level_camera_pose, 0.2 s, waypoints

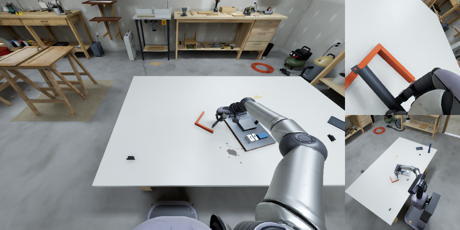R 300 590 470, 5 100 -4, -71 6 70, 3, tips 13 28 105, 13 50 106, 5 37 56, -8 35 50. Base. Head 0 50. Camera 1425, 0 76 65, 100 0 0
R575647367505600496429506570003t500500500i500500500m500500500r500500500 B500500500 E500500

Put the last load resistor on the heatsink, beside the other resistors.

R576648368504600495429506570001t501507498i501493498m500500501 B523471500
